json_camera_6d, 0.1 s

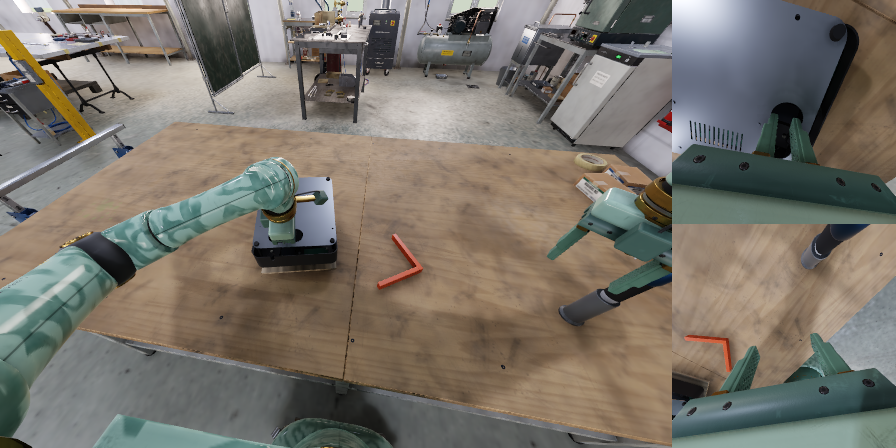R 401 70 359, 0 68 74, 67 55 -50, 72. L -116 30 565, -3 48 88, 9 87 -48, 18. Base. Head 8 47. Camera 536, 0 -68 -74
{"right": {"position": [0.401, 0.070, 0.359], "rotation": [0.745, -0.488, 0.454, 0.667, 0.550, -0.503], "gripper": 0.072}, "left": {"position": [-0.116, 0.030, 0.565], "rotation": [0.996, -0.061, 0.069, 0.087, 0.874, -0.479], "gripper": 0.018}, "base": [0.000, 0.000, 0.000], "head": [0.142, 0.826]}

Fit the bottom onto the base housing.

{"right": {"position": [0.401, 0.070, 0.358], "rotation": [0.745, -0.489, 0.453, 0.667, 0.550, -0.503], "gripper": 0.072}, "left": {"position": [-0.117, 0.043, 0.565], "rotation": [0.996, -0.059, 0.073, 0.087, 0.881, -0.466], "gripper": 0.040}, "base": [0.000, 0.000, 0.000], "head": [0.144, 0.825]}
